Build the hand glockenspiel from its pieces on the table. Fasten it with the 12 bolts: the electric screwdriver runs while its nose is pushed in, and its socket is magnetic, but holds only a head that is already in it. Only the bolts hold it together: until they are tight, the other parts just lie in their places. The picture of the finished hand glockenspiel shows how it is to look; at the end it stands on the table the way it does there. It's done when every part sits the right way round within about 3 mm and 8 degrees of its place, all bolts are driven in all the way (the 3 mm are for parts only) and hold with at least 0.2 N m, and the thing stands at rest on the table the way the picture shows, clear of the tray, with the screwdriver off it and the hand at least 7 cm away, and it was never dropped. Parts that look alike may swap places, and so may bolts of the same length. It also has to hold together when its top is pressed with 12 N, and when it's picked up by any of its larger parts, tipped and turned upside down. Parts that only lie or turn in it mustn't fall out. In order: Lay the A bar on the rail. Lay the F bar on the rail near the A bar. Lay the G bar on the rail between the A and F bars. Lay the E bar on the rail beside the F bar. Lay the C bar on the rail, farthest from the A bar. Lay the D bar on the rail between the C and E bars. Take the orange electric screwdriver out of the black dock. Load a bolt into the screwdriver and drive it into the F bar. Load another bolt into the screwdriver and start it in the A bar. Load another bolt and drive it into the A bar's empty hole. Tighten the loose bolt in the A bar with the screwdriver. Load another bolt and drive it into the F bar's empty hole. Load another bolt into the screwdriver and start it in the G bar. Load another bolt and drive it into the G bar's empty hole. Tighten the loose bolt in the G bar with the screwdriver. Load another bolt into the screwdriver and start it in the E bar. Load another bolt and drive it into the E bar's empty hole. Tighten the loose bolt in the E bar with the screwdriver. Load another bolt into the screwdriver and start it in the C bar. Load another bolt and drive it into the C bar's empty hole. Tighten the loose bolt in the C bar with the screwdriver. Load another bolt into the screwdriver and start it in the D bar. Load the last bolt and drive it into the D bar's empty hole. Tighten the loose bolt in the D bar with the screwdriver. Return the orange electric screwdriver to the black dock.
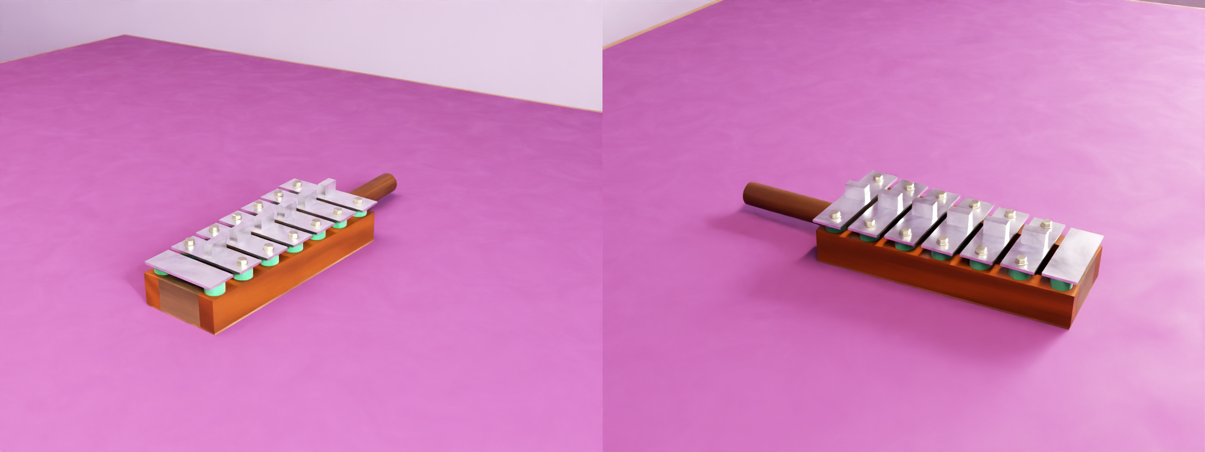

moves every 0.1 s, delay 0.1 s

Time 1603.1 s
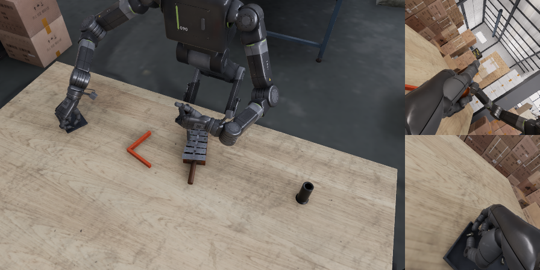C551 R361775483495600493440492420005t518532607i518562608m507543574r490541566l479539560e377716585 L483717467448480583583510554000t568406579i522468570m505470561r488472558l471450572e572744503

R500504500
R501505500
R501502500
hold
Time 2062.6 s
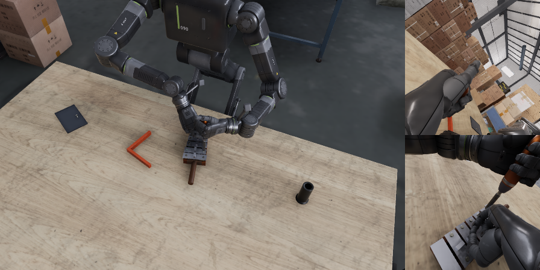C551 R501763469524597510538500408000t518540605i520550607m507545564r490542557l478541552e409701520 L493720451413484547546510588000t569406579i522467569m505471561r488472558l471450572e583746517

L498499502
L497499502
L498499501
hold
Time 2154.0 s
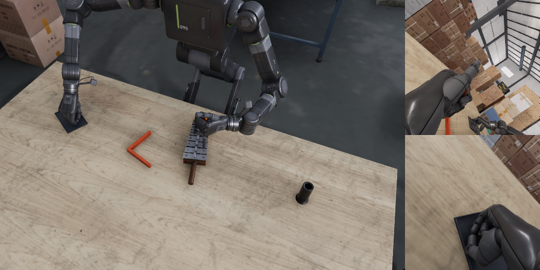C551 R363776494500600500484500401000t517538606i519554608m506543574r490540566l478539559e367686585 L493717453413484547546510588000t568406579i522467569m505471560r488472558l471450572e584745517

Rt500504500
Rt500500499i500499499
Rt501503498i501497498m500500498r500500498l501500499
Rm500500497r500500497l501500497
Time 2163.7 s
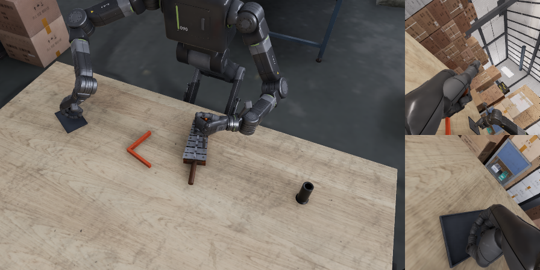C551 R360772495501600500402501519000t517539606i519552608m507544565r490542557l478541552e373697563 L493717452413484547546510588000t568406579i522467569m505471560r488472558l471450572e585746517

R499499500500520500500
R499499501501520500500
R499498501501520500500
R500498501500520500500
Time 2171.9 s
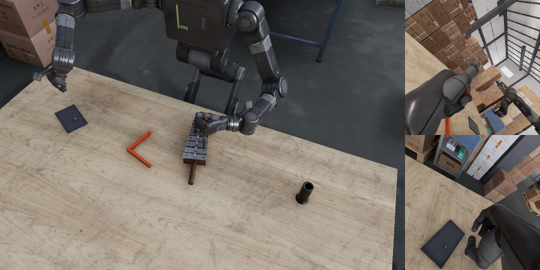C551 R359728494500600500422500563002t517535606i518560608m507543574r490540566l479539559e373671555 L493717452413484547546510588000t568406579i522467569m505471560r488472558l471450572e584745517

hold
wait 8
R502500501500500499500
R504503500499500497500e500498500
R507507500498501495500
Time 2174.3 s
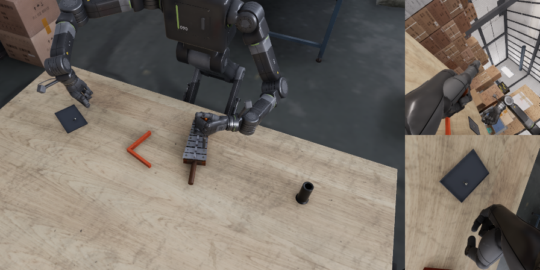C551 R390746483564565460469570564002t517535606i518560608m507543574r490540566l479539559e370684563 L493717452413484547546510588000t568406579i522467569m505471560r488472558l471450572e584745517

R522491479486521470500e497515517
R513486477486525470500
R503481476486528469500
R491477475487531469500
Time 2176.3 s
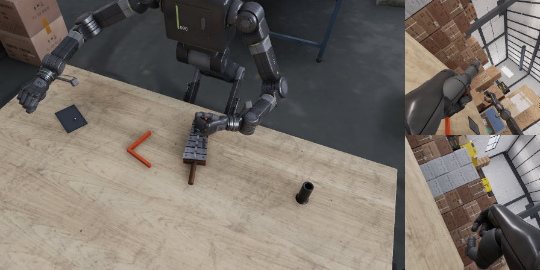C551 R343729459464574443507441419002t517535606i518560608m507543574r490540566l479539559e374710582 L493717452413484547546510588000t568406579i522467569m505471560r488472558l471450572e584745517

R528517503512503459500
R532513505513500461500
R532509509515498465500
R525505513516495474500
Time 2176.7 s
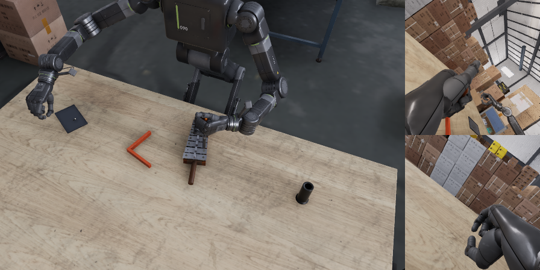C551 R357737461509591459478462410002t517535606i518560608m507543574r490540566l479539559e374708579 L493717452413484547546510588000t568406579i522467569m505471560r488472558l471450572e584746517

R516503517516491484500e500498490
R505502519515488493500e502502489
R498503521513486499500e503504489
R494503523511485502500e504504490
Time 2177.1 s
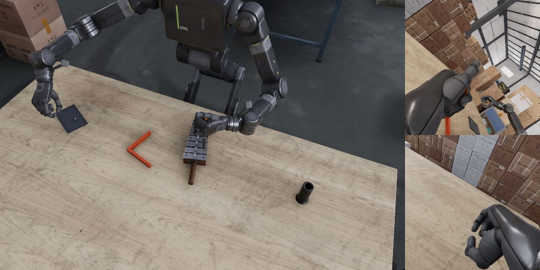C551 R361739470527594481488484402002t517535606i518560608m507543574r490540566l479539559e374709575 L493717452413484547546510588000t568406579i522467569m505471560r488472558l471450572e585746517

R495503524510485503500e504504490
R496504525509485502500e504504491
R498503524507484500500e504504491
R499502522506485499500e503503492
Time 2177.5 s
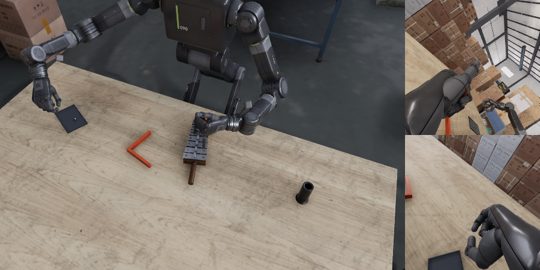C551 R359740480527596499510496401002t517535606i518560608m507543574r490540566l479539559e376710572 L493717452413484547546510588000t568406579i522467569m505471560r488472558l471450572e584746517

R501501521505486498500e503503492
R502500519504487498500
R503499518502488498500e503502494
R503499516502489498500
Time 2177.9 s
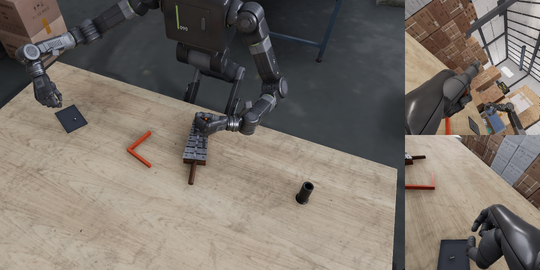C551 R359741488529595509528500404002t517535606i518560608m507543574r490540566l479539559e377711570 L493717452413484547546510588000t568406579i522467569m505471560r488472558l471450572e584745517

R503500513502490497500e502503494
R502500511501492498500
R502499509500494498500
R502498507500495498500e502500497
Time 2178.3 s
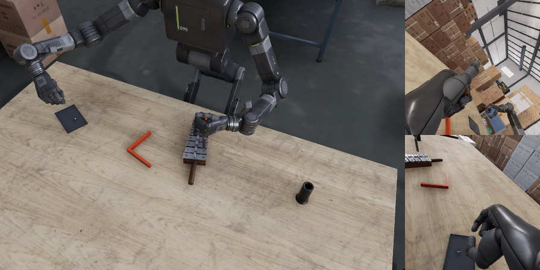C551 R360741494531594514540500408002t517535606i518560608m507543574r490540566l479539559e377712569 L493717452413484547546510588000t568406579i522467569m505471560r488472558l471450572e585746517

R502498505
hold
hold
hold
R500499500
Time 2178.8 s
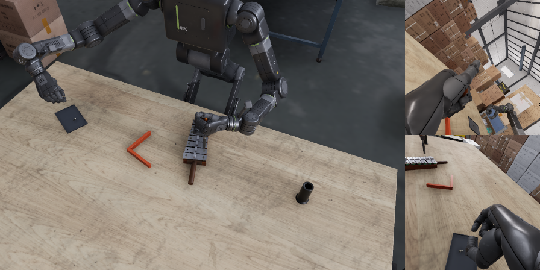C551 R360741494532594514541500409002t517535606i518560608m507543574r490540566l479539559e377712568 L493717452413484547546510588000t568406579i522467569m505471560r488472558l471450572e585746517

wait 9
R501500501
R501504501500499500500
R500512501t500499500i500501500
R499522501500499500500
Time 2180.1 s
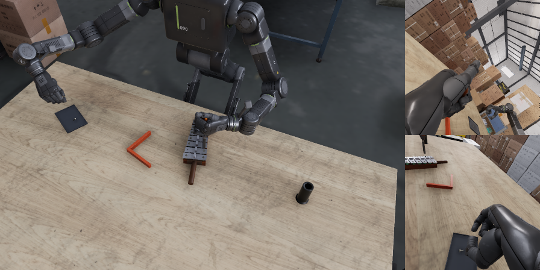C551 R360743494532594514542500409002t517535606i518560608m507543574r490540566l479539559e378713568 L493717452413484547546510588000t568406579i522467569m505471560r488472558l471450572e585746517

R499531501500498501500
R500539501
R501542500500498500500
R502543500500498500500
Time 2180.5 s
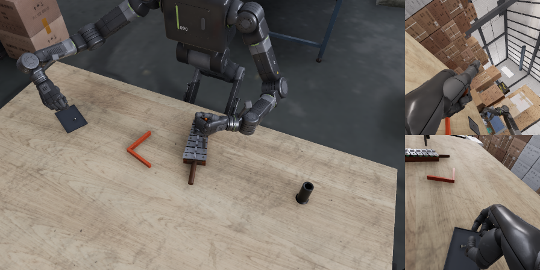C551 R360757494531594515544500410003t517534606i518560608m507543574r490540566l479539559e380716566 L493717452413484547546510588000t568406579i522467569m505471560r488472558l471450572e585746517

R502539500500498501500
R502533501
R501522501500499500500
R500512500
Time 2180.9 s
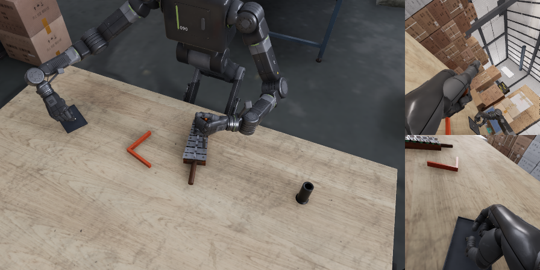C551 R360772494531594516546500411003t517534606i518560608m507543574r490540566l479539559e383719562 L493717452413484547546510588000t568406579i522467569m505471560r488472558l471450572e585746517

R500504500
R500500500
hold
hold
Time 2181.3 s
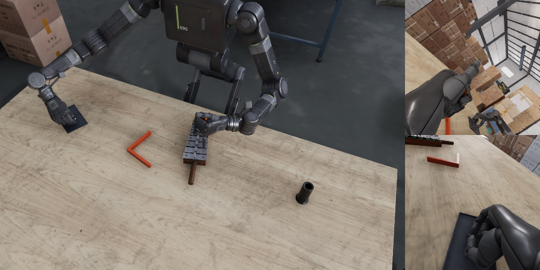C551 R360774494531594516546500411003t517534606i518560608m507543574r490540566l479539559e383718561 L493717452413484547546510588000t568406579i522467569m505471560r488472558l471450572e585746517

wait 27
R500500501
R500502502
R500504502
R500505502500501501500
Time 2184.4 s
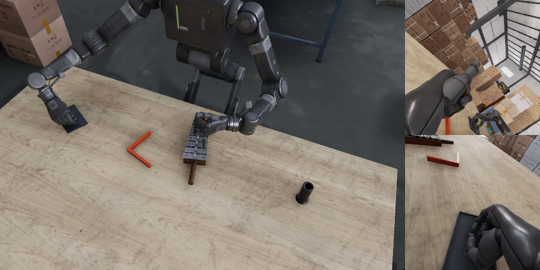C551 R360775495531594516546500411003t517534606i518560608m507543574r490540566l479539559e383719561 L493717452413484547546510588000t568406579i522467569m505471560r488472558l471450572e585746517

R500504501
hold
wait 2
Rt500504501i500496501
hold
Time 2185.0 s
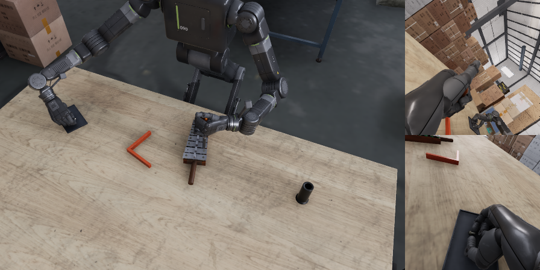C551 R360776495530594516546501411003t518534606i519560607m507543574r490540566l479539559e384719561 L493717452413484547546510588000t568406579i522467569m505471560r488472558l471450572e585746517

Ri500495500
Rt500502500i501495500
Ri501495500
Rt499501500i500496500
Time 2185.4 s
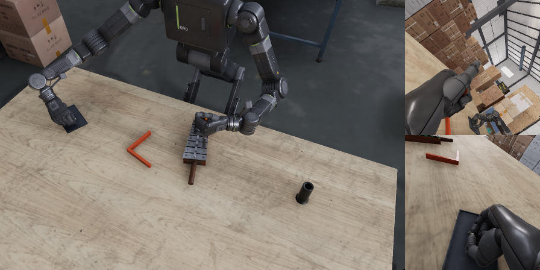C551 R360776495530594516546501411000t518538606i519554608m507543574r490540566l479539559e384719561 L493717452413484547546510588000t568406579i522467569m505471560r488472558l471450572e585746517

hold
Rt500501499i500498499m500500499
Rt501503498i501497498m500500497r500500497l500500497
R500498501l501500497
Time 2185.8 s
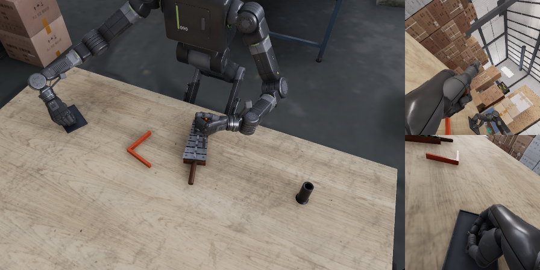C551 R360776495530594516546501411000t518538606i519552608m507543574r490540566l479539559e384719561 L493717452413484547546510588000t568406579i522467569m505471560r488472558l471450572e585746517

R500496501t500504498i501496498m500500497r500500497
R501492500m500500497r500500497l501501498
R501491500m500500497l500500498
R501493500m500500497r500500497l500500498
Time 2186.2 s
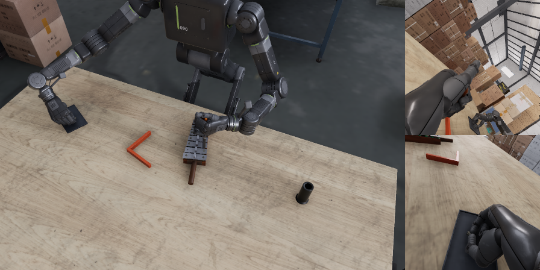C551 R360775495530594516546501411000t518538606i520552608m507544570r490540562l479540556e383719562 L493717452413484547546510588000t568406579i522467569m505471560r488472558l471450572e585746517

R500496500m500500497r500500497l500500498
Rm500500497r500501498l500501498
hold
Rm500501498r499501499l500501499
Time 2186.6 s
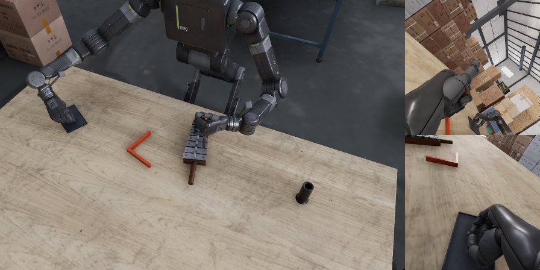C551 R359774495530594516546501411000t518538606i520552608m507544565r490541559l479541553e383719562 L493717452413484547546510588000t568406579i522467569m505471560r488472558l471450572e585746517

Rr499501499
hold
Rr500501499
Rr500501499
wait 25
Rt501503499
hold
hold
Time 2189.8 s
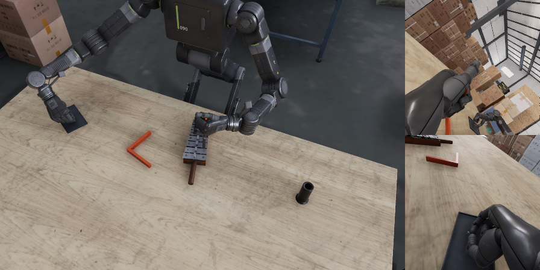C551 R359774495530594516546501411000t518538606i520552608m507545564r490542557l478541552e383719562 L493717452413484547546510588000t568406579i522467569m505471560r488472558l471450572e585746517

hold
hold
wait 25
Ri500496497
hold
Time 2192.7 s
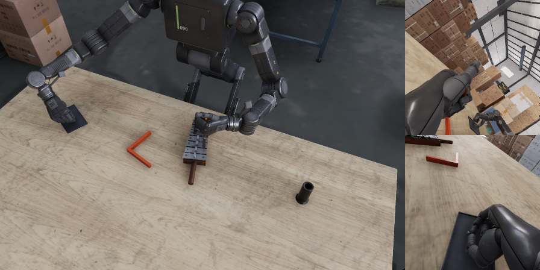C551 R359774495530594516546501411000t518538606i519552608m507545564r490542557l478541552e383719562 L493717452413484547546510588000t568406579i522467569m505471560r488472558l471450572e585746517

hold
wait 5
R501498501
R502495500500500499500 L501496502500501500500
R504492500500500498500 L501491505500503500500
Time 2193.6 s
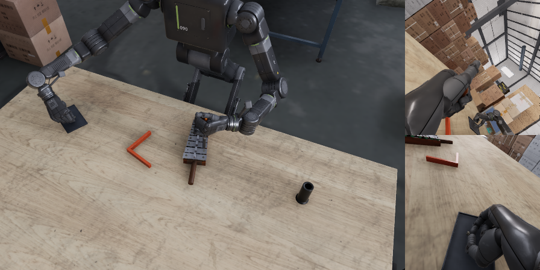C551 R360773495530594516546501411000t518538606i519552608m507545564r490542557l478541552e383719562 L493717453413484547546510588000t568406579i522467569m505471560r488472558l471450572e585746517

R510486498501501496500 L501482510499508499500
R517482495502502493500 L502474515499512499500
R527479491504502489500 L502467519499515500500
R536478487505503485500 L502463522500518500500
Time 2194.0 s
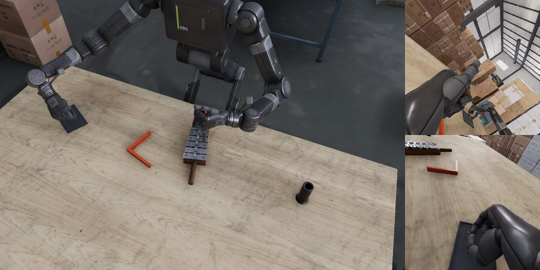C551 R366767492540590518544499410000t518538606i519552608m507545564r490542557l478541552e384719562 L494707459421484560559510580000t568406579i522467569m505471560r488472558l471450572e587742512

R541479485506503483500 L502464525500519499500
R542480484506504482500 L503468529499519499500e505485480
R544479485506504481500 L504476534499519500500
R544477487506504481500 L505482538500520500500
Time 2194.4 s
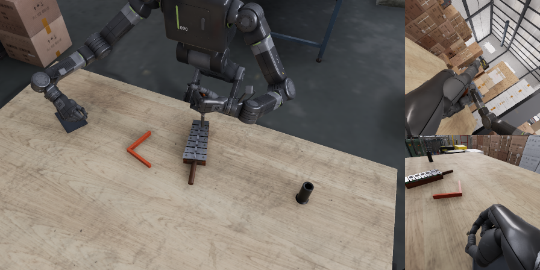C551 R387757485564573523538496407000t518538606i519552608m507545564r490542557l478541552e388723559 L496694473442484580580510559000t568406579i522467569m505471560r488472558l471450572e589737504

R544479487506504482500 L505489539500519500500
R545481485506504482500t500503498 L505493537499517500500
R546485483505504482500 L504496529499512500500
R548489483505504481500e520517496 L503497520499508500500
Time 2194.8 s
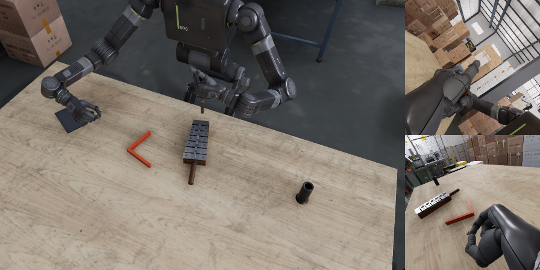C551 R403750480579556524532495405000t518538606i519552608m507545564r490542557l478541552e395729556 L498692485459484590590510542000t568406579i522467569m505471560r488472558l471450572e589737503

R550492483506504481500 L501498511500505500500
R550495484506504482500
R550495483506504482500
R549494483506504482500
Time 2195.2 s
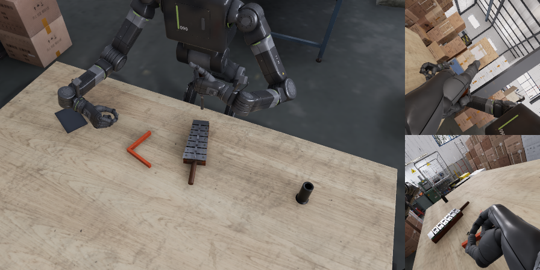C551 R424746472592531523526495403000t518538606i519552608m507545564r490542557l478541552e405737554 L498692488463484592592509538000t568406579i522467569m505471560r488472558l471450572e588737503

R548494484506504482500
R550496484505504482500e531516498
R549497484505504482500e526513500
R549497485506504482500
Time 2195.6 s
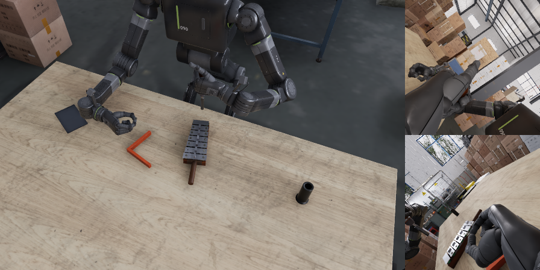C551 R444743465598505520520497402000t518538606i519552608m507544564r490542557l478541552e417743553 L499692488463484592592510538000t568406579i522467569m505471560r488472558l471450572e588737503

R545497487506504483500
R541497488505504485500
R531497491504503488500
R520497494502502492500 L500499502
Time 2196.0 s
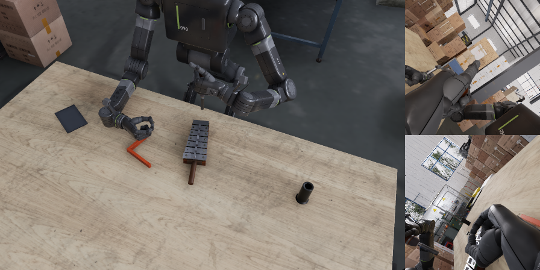C551 R461742459597483515515501401000t518538606i519552608m507544564r490542557l478541552e429747552 L499692488463484592592510539000t568406579i522467569m505471560r488472558l471450572e588737503

R510498497501501496500
hold
hold
hold
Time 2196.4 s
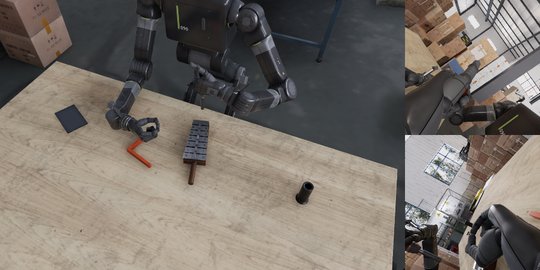C551 R464741458597479514514501401000t518538606i519552608m507544564r490542557l478541552e431747551 L499692488463484592592510539000t568406579i522467569m505471560r488472558l471450572e588737503

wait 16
Rt499504499
hold
hold
hold
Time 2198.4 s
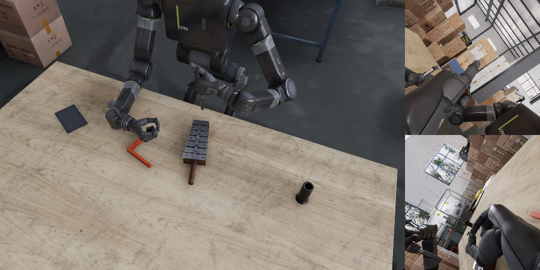C551 R464741458597480514514501401000t518538606i519552608m507544564r490542557l478541552e431747551 L499692488463484592592510539000t568406579i522467569m505471560r488472558l471450572e588737504

Rt500503498
hold
hold
hold
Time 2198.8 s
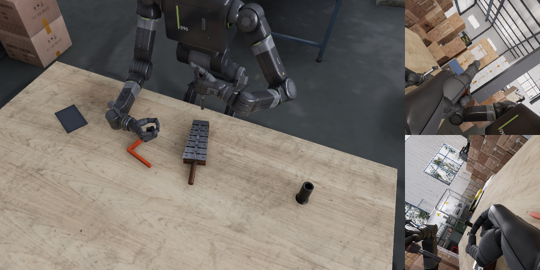C551 R464741458597480514514501401000t517538606i519552608m507544564r490542557l478541552e431747551 L499692488463484592592510539000t568406579i522467569m505471560r488472558l471450572e588737504

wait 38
L496497500499499500500
L492495499499498500500
L484494495500496500500
L475493490500494500500
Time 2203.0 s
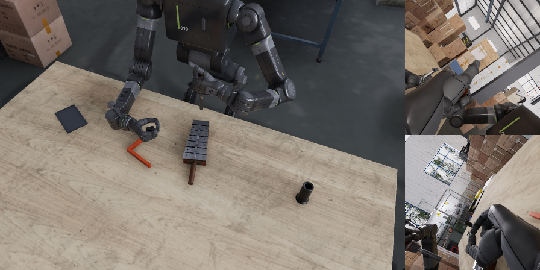C551 R464741458597480514514501401000t517538606i519552608m507544564r490542557l478541552e431747551 L496691487461484590591510541000t568406579i522467569m505471560r488472558l471450572e587737502

Rt501503498 L466494485501492500500
L459496481501490500500
Ri501497498 L454498479501489500500e473502485
L452497478501489500500
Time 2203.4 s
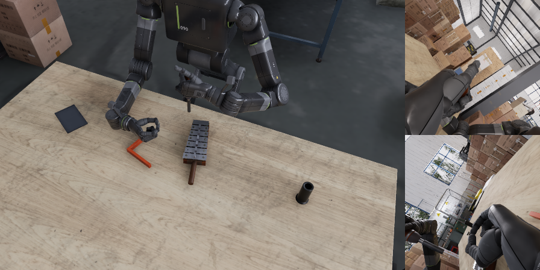C551 R464741458597480514514501401000t518538606i519552607m507544564r490542557l478541552e431747551 L480689479450482585585510552000t568406579i522467569m505471560r488472558l471450572e577738496

L453498478501488501500
L454499478502488501500
L459501482501489500500
L465503486501491500500
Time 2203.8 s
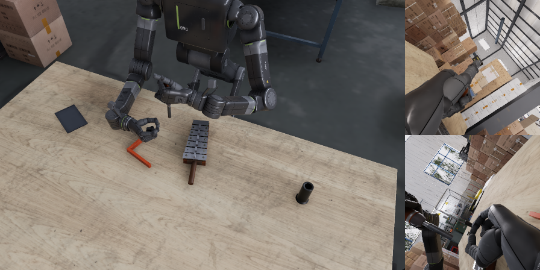C551 R463741458597479514514501401000t518538606i520552607m507545564r490542557l478541552e431747551 L461689470439479576576510564000t568406579i522467569m505471560r488472558l471450572e564739492

L475505492501493500500
L485507496500495500500
L494506499
L498505500500499499500
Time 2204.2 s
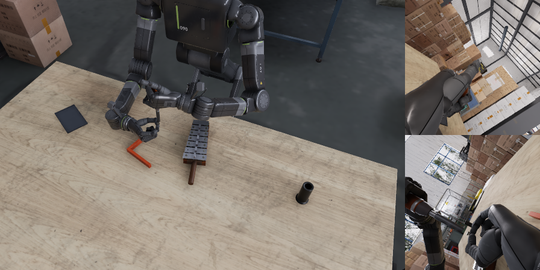C551 R463741458597479514514501401000t518538606i520552607m507545564r490542557l478541552e431747552 L453692467434478572572510569000t568406579i522467569m505471560r488472558l471450572e558740493

L500502501
hold
R500498501
L500499501
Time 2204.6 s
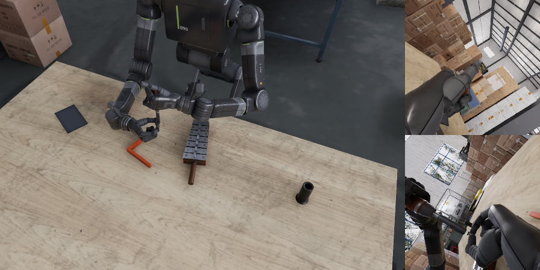C551 R463741458597479514514501401000t518538606i520552607m507545564r490542557l478541552e431747552 L453693467434478571572509569000t568406579i522467569m505471560r488472558l471450572e559740493

hold
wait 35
R500499501501501500500
R501498501502501498500t501504498
R501497501503501498500
